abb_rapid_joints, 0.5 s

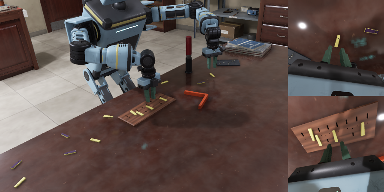R joints 123 38 -101 87 -88 81 49, 577 -223 75, 0 0 -100, 0 100 0, 28. L joints 126 47 -109 88 -86 76 12, 568 311 58, 0 0 -100, -46 -89 0, 26. Torso joints 354. Base. Camera 1442 -1006 731, -67 57 -48, 68 73 -8
T_ROB_R: MoveAbsJ [123.2,37.6,-100.7,86.8,-87.6,80.7,48.9], vmax, fine, tool0;
T_ROB_R: g_MoveTo 27.8;
T_ROB_L: MoveAbsJ [126.4,47.2,-108.6,87.9,-85.6,76.1,12.0], vmax, fine, tool0;
T_ROB_L: g_MoveTo 26.0;
Set_torso [353.7];
Set_base [0.0,0.0,0.0];

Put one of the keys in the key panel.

T_ROB_L: MoveAbsJ [124.6,47.3,-108.8,88.0,-86.7,74.0,12.6], vmax, fine, tool0;
